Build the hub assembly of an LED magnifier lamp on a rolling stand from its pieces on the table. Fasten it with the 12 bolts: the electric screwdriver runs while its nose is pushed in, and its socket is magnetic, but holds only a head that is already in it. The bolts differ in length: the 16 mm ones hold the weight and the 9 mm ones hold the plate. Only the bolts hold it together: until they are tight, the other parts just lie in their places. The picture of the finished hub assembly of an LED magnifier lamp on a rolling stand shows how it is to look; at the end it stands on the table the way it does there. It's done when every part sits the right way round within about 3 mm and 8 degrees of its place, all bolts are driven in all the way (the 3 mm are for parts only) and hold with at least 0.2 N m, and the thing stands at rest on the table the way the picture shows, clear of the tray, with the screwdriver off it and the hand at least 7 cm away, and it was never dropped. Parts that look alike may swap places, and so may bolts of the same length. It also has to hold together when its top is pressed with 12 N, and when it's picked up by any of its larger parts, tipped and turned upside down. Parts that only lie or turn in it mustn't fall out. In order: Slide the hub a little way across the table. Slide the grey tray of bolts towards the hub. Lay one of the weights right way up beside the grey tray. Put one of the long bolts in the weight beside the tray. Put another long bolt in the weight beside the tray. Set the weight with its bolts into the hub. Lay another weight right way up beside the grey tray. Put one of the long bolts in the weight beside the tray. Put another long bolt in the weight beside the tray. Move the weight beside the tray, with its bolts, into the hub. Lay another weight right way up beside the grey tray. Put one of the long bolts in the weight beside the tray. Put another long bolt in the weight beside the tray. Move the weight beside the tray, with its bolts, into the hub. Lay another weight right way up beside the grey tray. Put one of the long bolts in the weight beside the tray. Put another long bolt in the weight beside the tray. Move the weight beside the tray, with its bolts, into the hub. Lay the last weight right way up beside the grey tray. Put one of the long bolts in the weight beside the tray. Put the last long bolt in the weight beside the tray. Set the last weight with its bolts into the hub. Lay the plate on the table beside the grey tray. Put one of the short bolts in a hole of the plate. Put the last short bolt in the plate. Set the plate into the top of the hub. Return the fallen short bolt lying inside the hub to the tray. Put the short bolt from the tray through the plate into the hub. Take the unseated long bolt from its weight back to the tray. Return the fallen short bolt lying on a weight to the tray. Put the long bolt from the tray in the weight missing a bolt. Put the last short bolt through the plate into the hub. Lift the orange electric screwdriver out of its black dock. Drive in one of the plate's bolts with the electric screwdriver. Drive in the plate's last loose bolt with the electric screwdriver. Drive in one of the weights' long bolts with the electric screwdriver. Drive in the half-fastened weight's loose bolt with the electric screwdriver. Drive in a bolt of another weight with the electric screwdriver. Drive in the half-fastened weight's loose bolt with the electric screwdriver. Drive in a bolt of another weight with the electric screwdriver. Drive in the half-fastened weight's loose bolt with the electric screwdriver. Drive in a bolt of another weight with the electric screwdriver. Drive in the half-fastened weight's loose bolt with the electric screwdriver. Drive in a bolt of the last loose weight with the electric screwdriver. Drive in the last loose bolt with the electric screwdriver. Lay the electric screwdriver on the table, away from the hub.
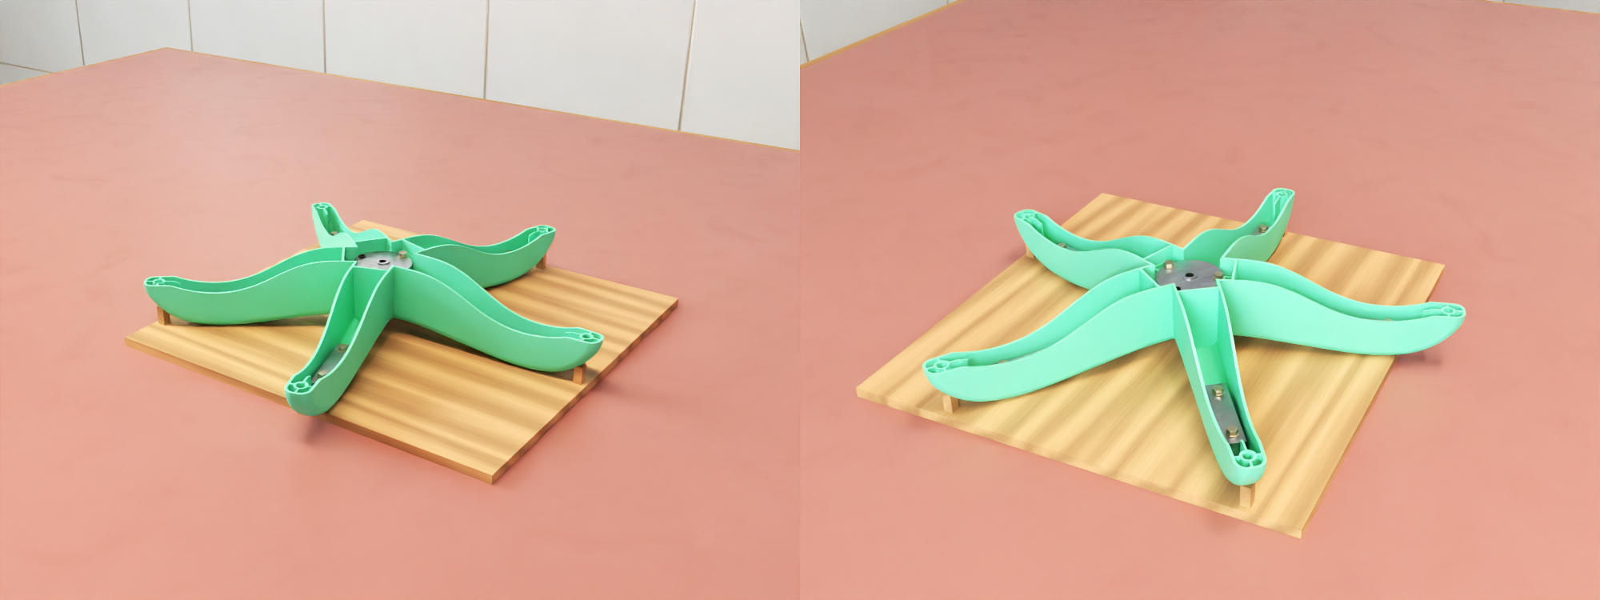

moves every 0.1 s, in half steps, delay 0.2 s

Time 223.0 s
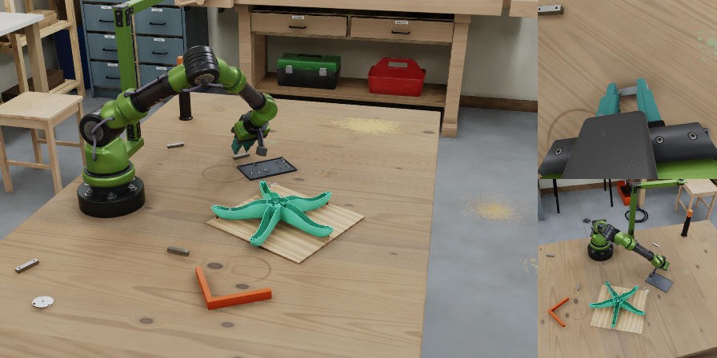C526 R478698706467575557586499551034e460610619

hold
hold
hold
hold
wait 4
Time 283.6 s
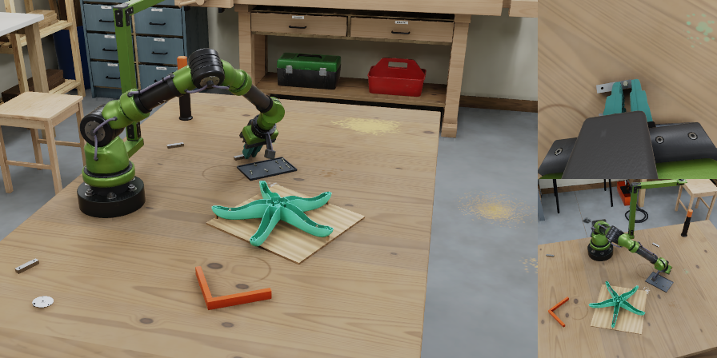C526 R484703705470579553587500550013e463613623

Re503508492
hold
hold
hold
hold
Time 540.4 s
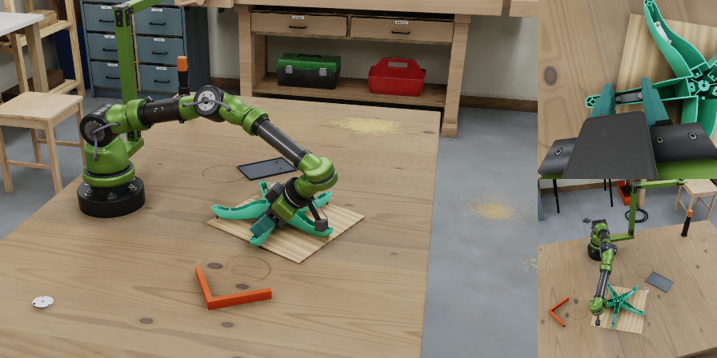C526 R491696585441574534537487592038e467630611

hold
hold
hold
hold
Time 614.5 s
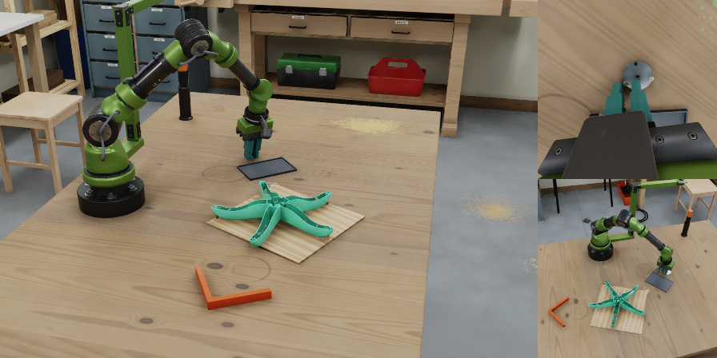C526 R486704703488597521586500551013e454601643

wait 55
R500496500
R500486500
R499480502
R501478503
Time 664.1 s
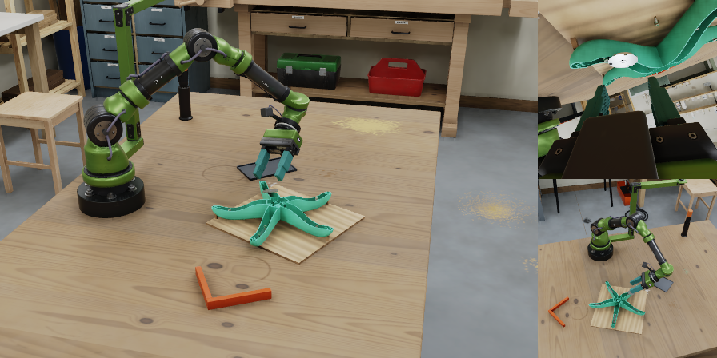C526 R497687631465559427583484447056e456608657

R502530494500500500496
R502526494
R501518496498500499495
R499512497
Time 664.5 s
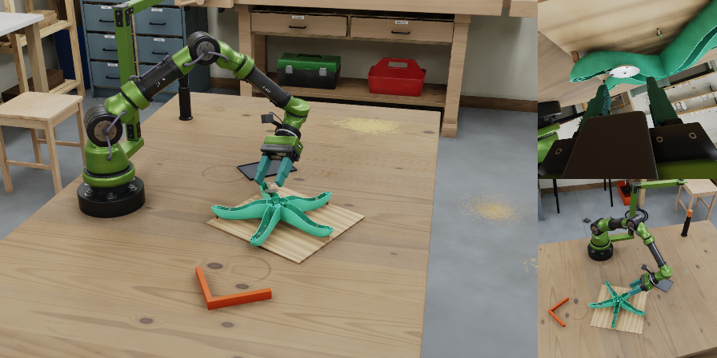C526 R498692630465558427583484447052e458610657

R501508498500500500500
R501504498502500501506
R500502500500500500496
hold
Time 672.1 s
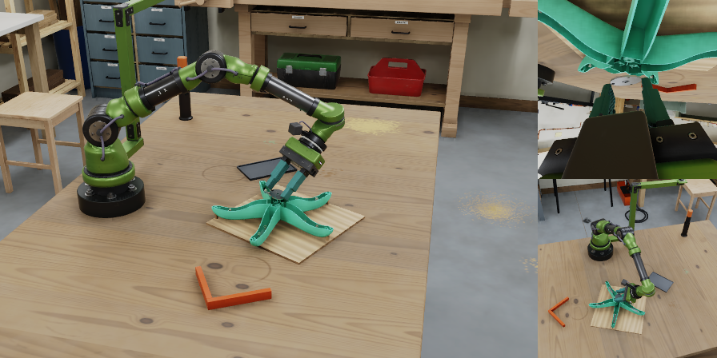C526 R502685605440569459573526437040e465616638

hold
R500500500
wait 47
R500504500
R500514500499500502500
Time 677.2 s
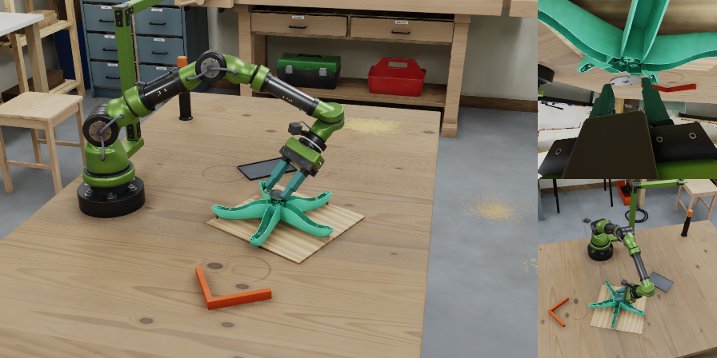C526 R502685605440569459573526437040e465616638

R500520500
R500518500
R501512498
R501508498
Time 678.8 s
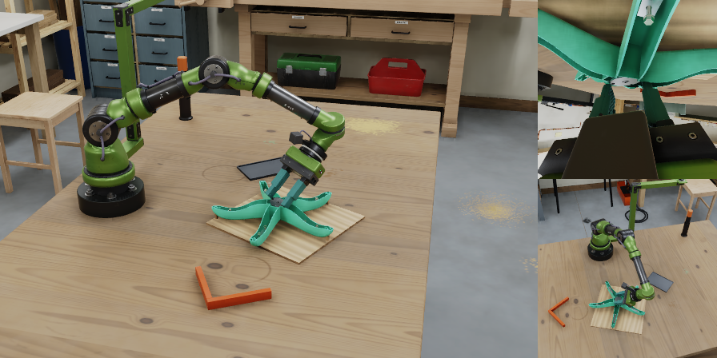C526 R502690605439568458573526436040e467619637

hold
hold
hold
hold
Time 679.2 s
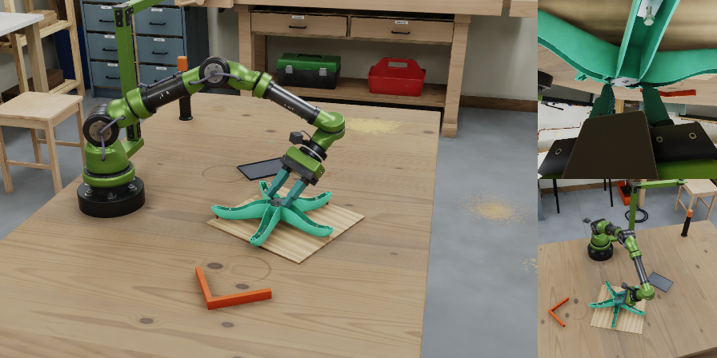C526 R502690605439568458573526436040e467619639

hold
hold
hold
hold
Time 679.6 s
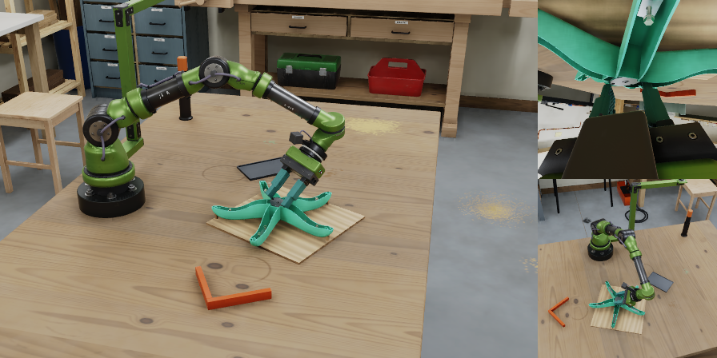C526 R502690605439568458573526436040e467619639

hold
hold
hold
hold
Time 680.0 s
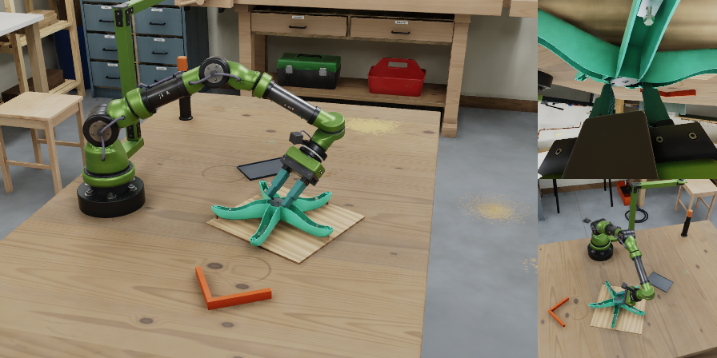C526 R502690605439568458573526436040e467619639

hold
hold
hold
hold
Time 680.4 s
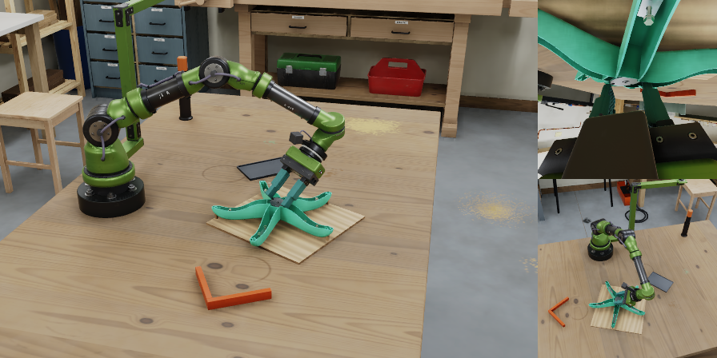C526 R502690605439568458573526436040e467619639

hold
hold
hold
hold
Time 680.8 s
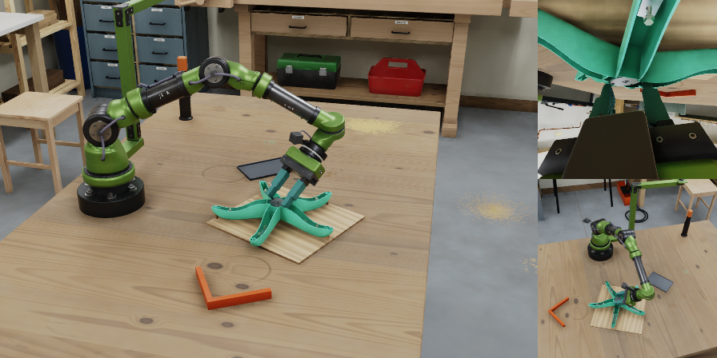C526 R502690605439568458573526436040e467619639

hold
hold
hold
hold
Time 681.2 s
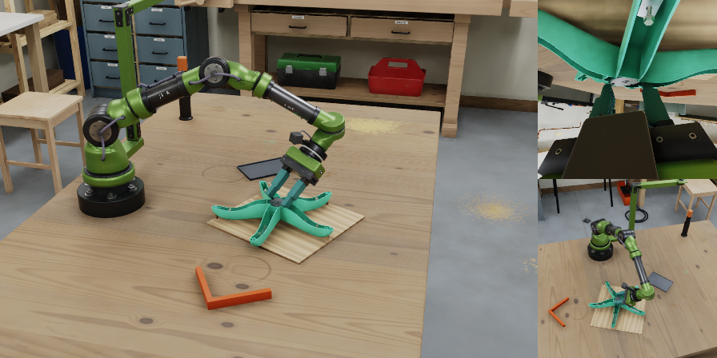C526 R502690605439568458573526436040e467619639

hold
hold
hold
hold
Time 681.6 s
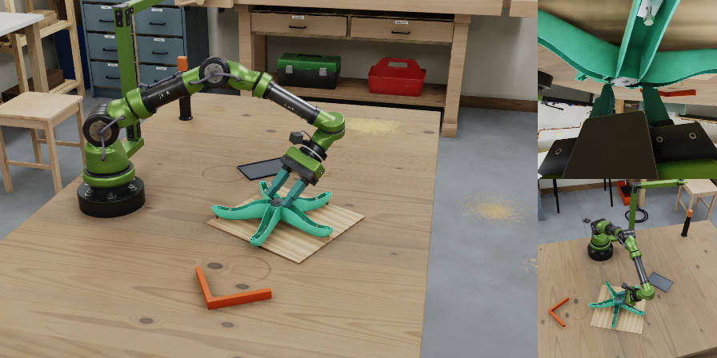C526 R502690605439568458573526436040e467619639

hold
hold
hold
hold
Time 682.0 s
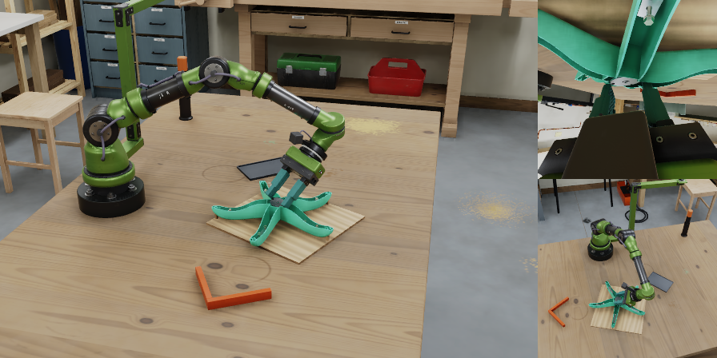C526 R502690605439568458573526436040e467619639

hold
hold
hold
hold
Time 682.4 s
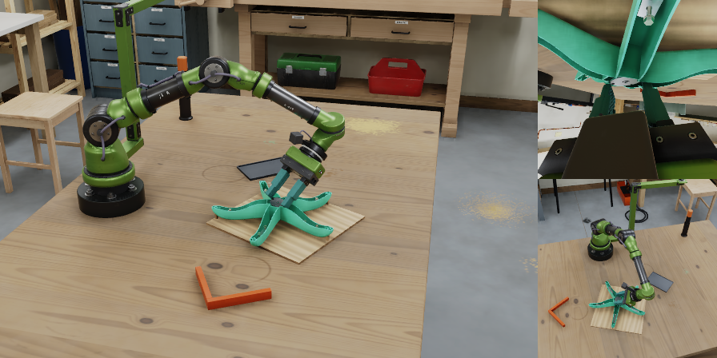C526 R502690605439568458573526436040e467619639

hold
hold
R500502500502500501490
hold
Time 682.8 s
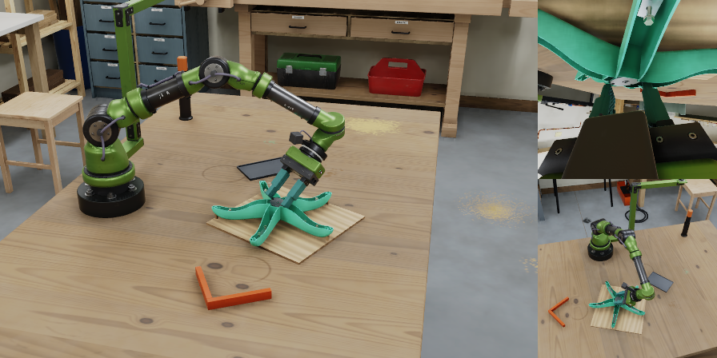C526 R502690605439568458573526436040e467619639

R500500500500500500514
R500500500500498500504
hold
hold
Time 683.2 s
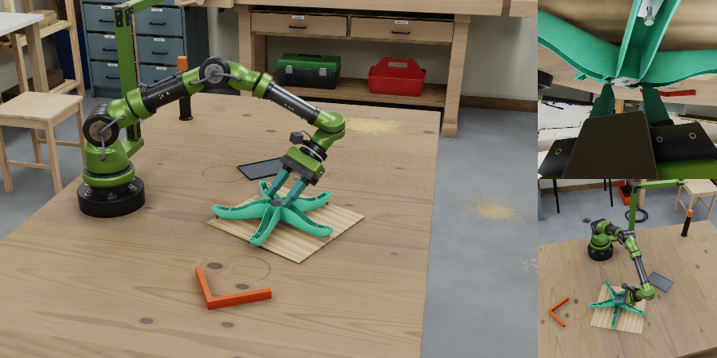C526 R502690605439568458573526437039e467620639

hold
hold
hold
hold
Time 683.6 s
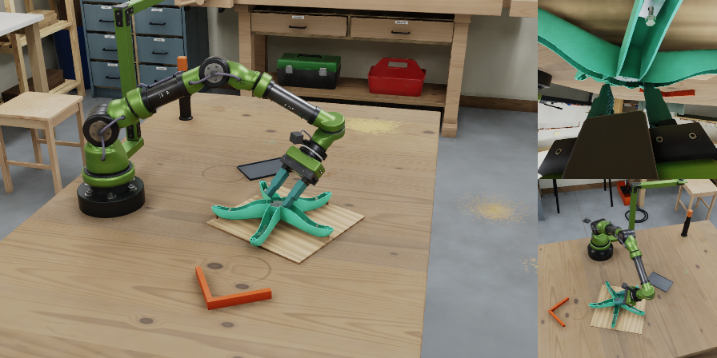C526 R502690605440568458573526437043e467619639

hold
hold
hold
hold
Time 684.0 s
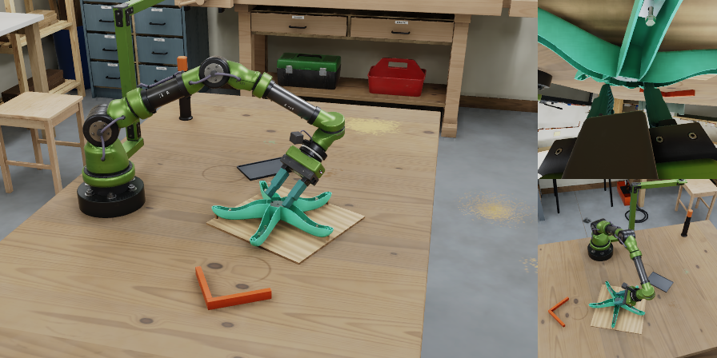C526 R502690605440568458573526437043e467619639

hold
hold
hold
hold
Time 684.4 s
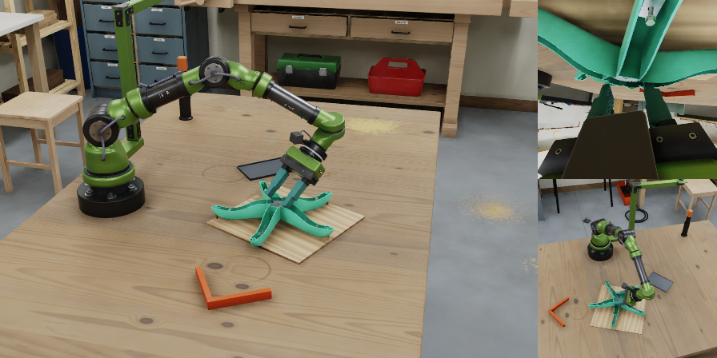C526 R502690605440568458573526437043e467619639

hold
hold
hold
hold
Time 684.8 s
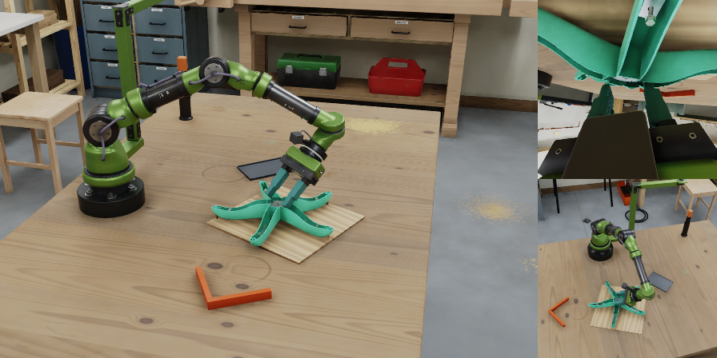C526 R502690605440568458573526437043e467619639

hold
R500490500
R500480500500502500517
R500468500
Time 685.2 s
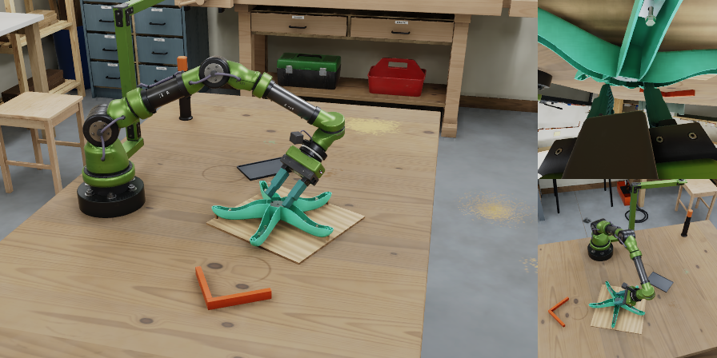C526 R502690605439568458573527437044e467619639

R500460500500500500500
R500470500
hold
hold
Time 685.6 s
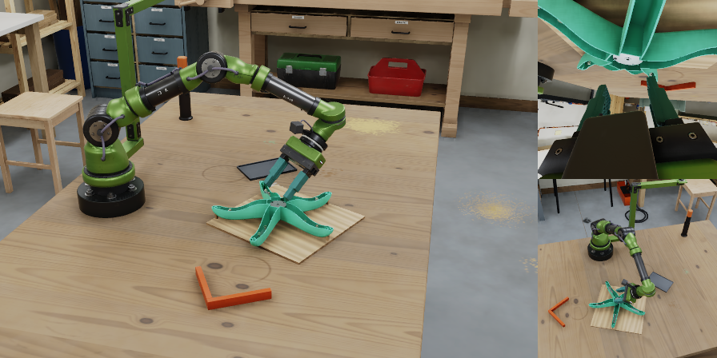C526 R502683605439568458573526437060e465616639

R500500500
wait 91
R499500504498496499534
R501500513496490495500
R503500521496482492500
R502502530493476488500
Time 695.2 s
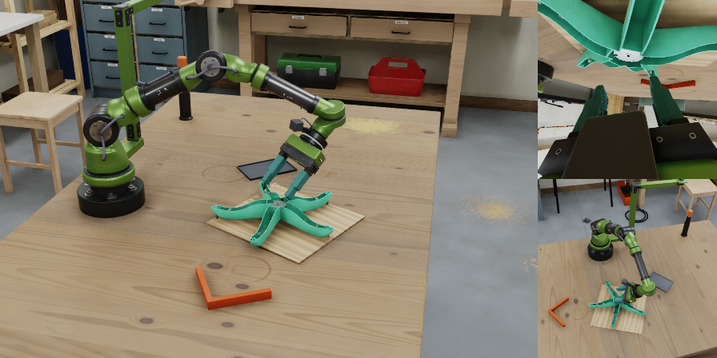C526 R502683605441568456574525438060e464614640

R502502537492472487500
R505500539493470486500
R505504539493470486500
R505512539494472484500
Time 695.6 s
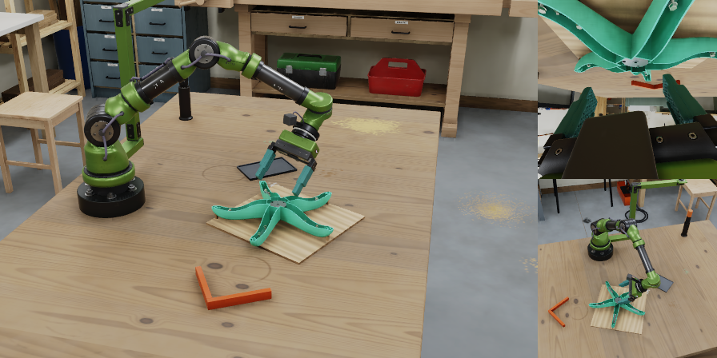C526 R503683611454569445585517450094e460608645

R504520537496474485500
R503522528496478488500
R503520521498486492500
R501510510499494497500
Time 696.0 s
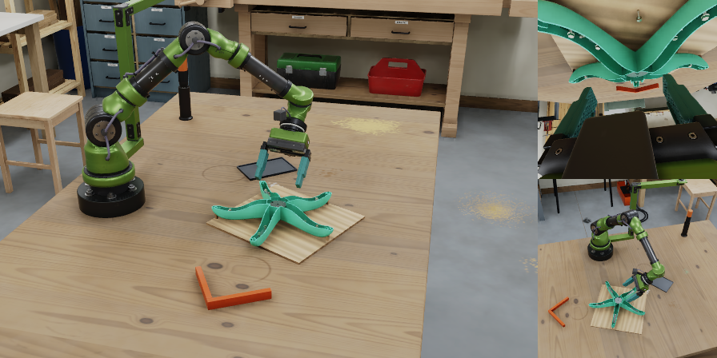C526 R504685619475571434595504469094e453601651

hold
hold
R500500500500500500500
hold
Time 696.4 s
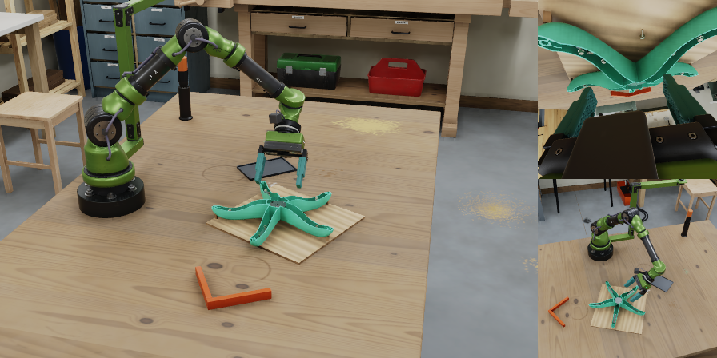C526 R504688622483571432597500476094e452600652

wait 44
R503500499500500500460
R522498500500498500460
R540500501500494500460
R539516499
R527530499500496500460
R513522502500498500464
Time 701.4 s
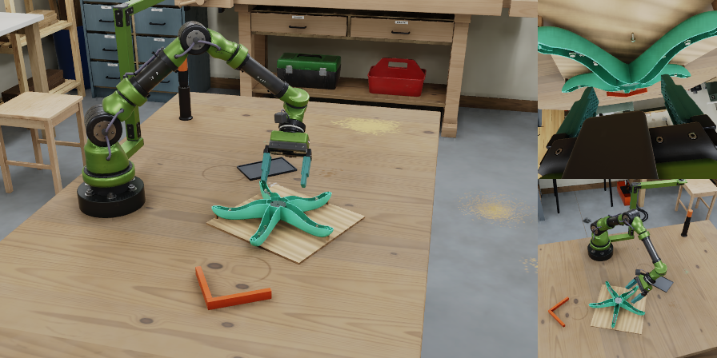C526 R509688623484571431597501478082e454603653

R503508502
hold
R500500500
hold
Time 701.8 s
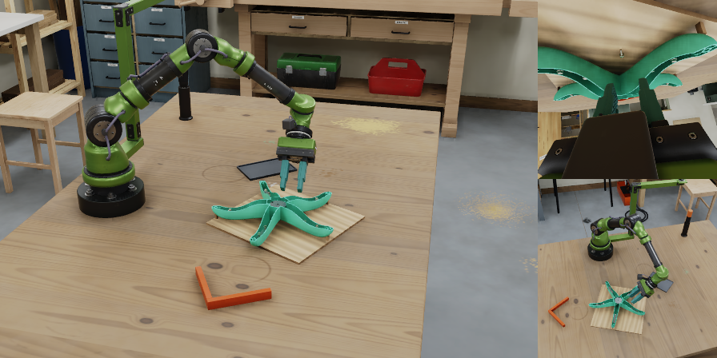C526 R512692623484571431598501479032e457607653

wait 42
R500500500500500500479
R500502500500502500500
R500504500500504500500
R498504499
R498504499
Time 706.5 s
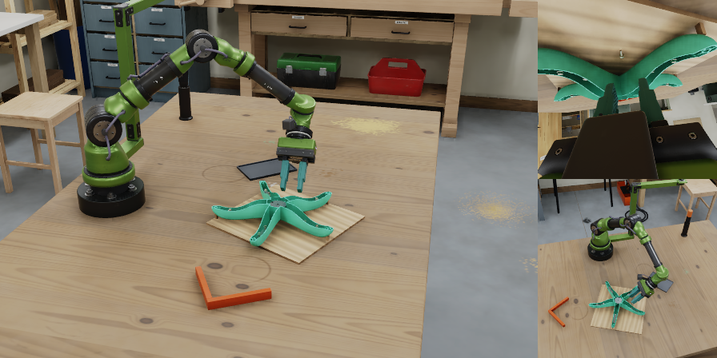C526 R512692623484571431598501478031e457607653

R500506500
R500508500
R500506500
R500506500
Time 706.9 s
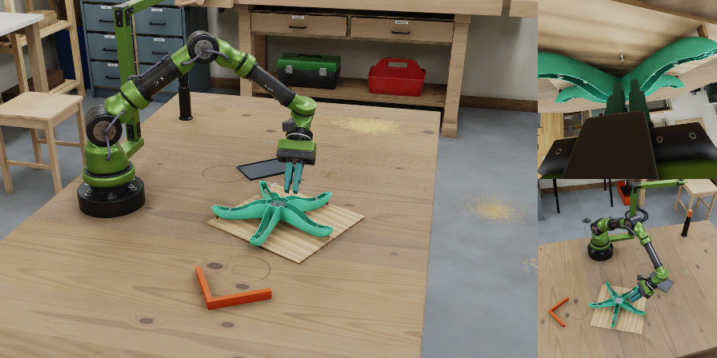C526 R512694622483571431597501477011e458608653

R500508500
R500510500
R500510500
R500512500
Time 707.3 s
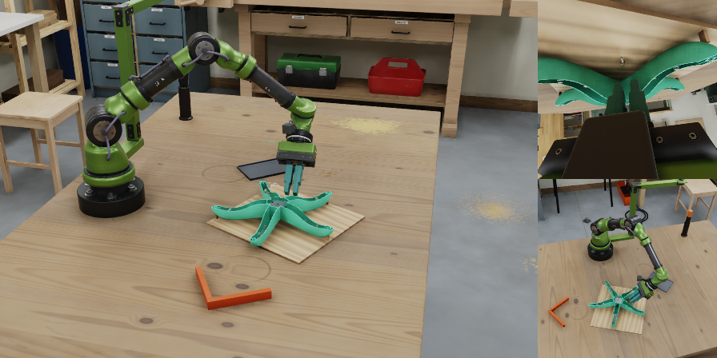C526 R512695622483571431597501477011e459609653

R500512500
R500512500
R500514500
R500514500
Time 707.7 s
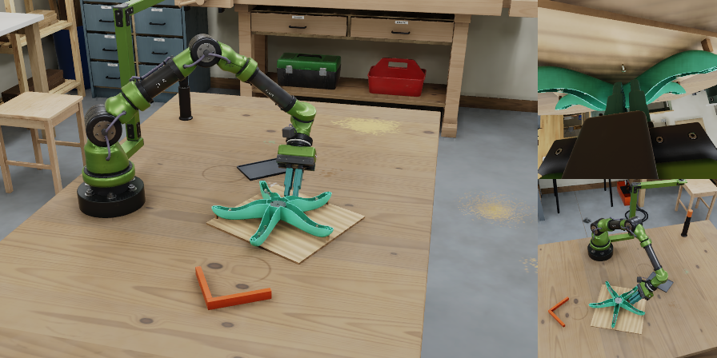C526 R512698622483571431597501477011e459610653

R500512500
R500510500
R500510500
R500508500
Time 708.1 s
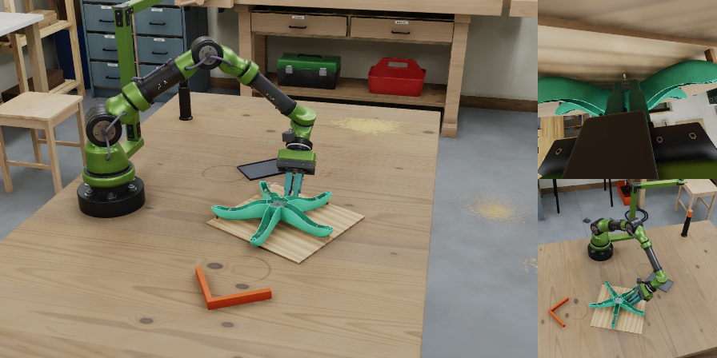C526 R512701622483571431597501477011e461612653

R500506500
R500504500
hold
R499502502500500500490
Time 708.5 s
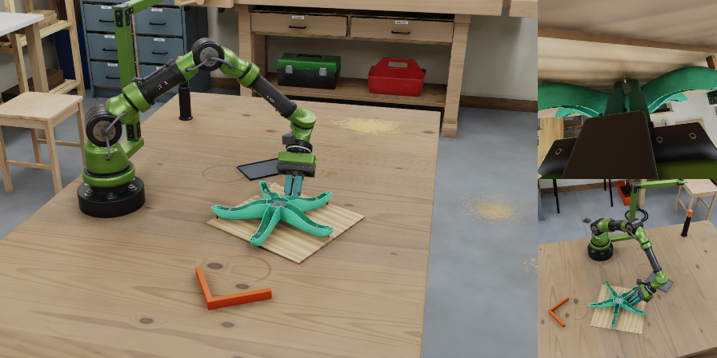C526 R512702622483571431597501477011e461613653

hold
hold
hold
hold
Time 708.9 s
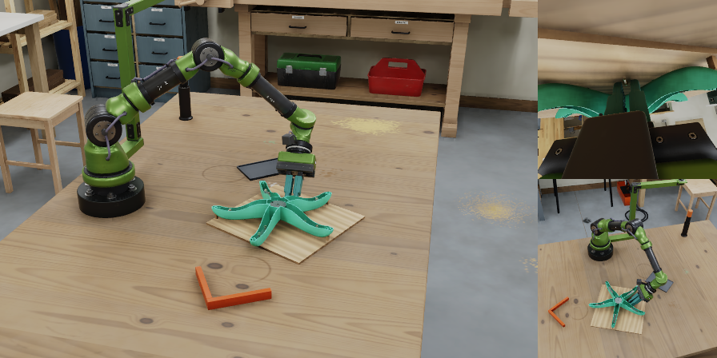C526 R512702622483571431597501477011e461613654

R500502500
hold
hold
hold
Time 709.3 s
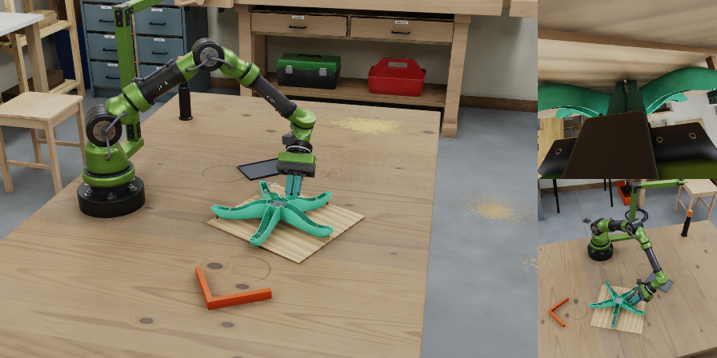C526 R512702622483571431597501477006e461613654

hold
hold
Re496502517
hold
hold
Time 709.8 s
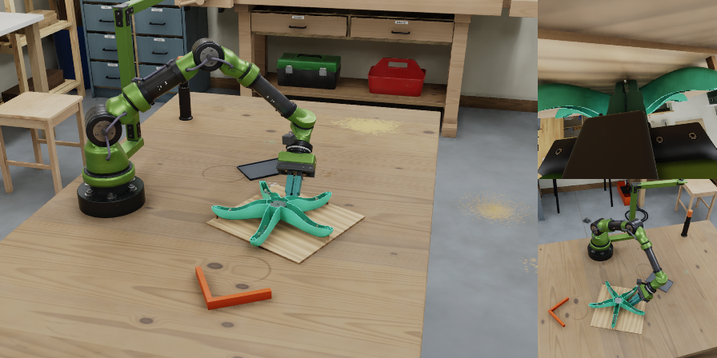C526 R512702622483571431597501477006e461613654

hold
hold
hold
hold
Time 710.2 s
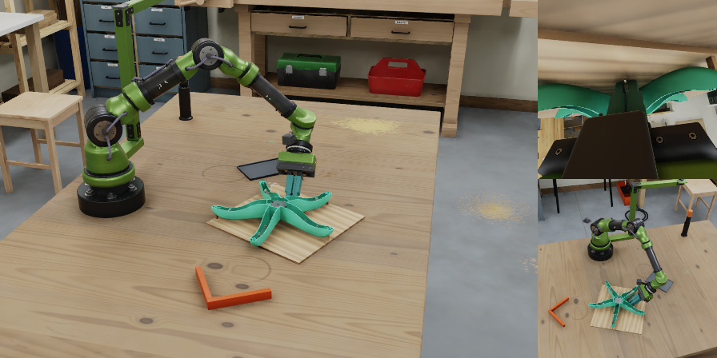C526 R512702622483571431597501477006e461613656

hold
hold
hold
hold
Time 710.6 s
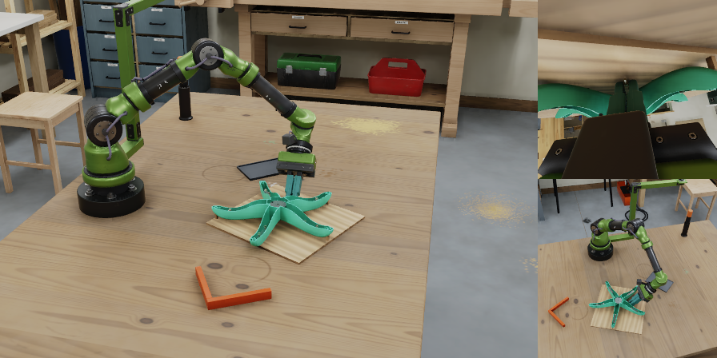C526 R512702622483571431597501477006e461613656

hold
hold
hold
hold
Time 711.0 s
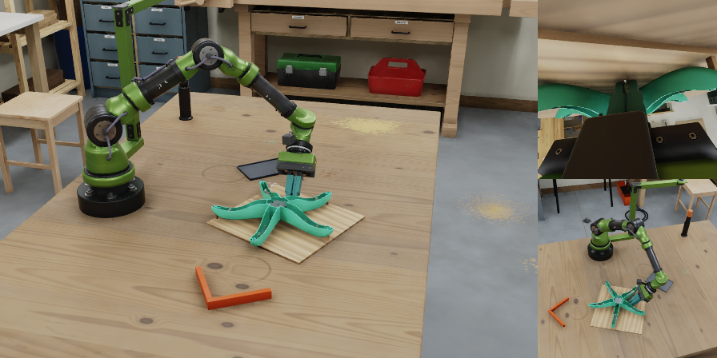C526 R512702622483571431597501477006e461613656

hold
hold
hold
hold
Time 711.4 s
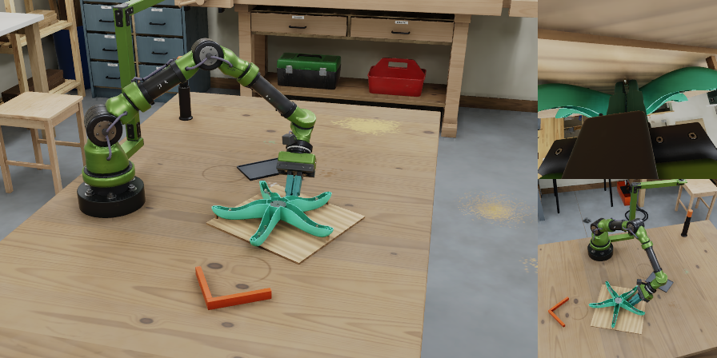C526 R512702622483571431597501477006e461613656

hold
hold
hold
hold
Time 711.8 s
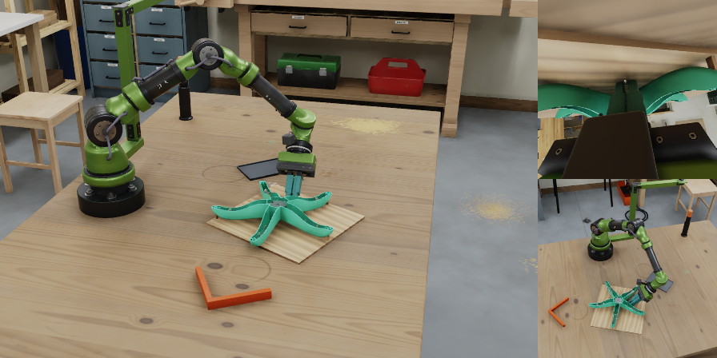C526 R512702622483571431597501477006e461613656

hold
hold
hold
hold
